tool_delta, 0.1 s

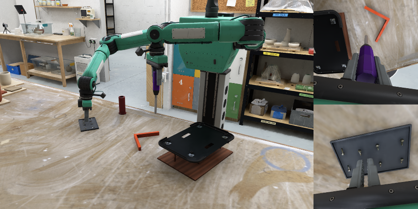R -391 621 1291, -8 100 -3, 33 0 -94, 8. L 4 334 1084, 2 100 0, -49 0 87, 29. Base. Camera 650, 0 38 92, 100 -1 0

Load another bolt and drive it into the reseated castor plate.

R488513493501492500501 L500500499500500500471 B500500500
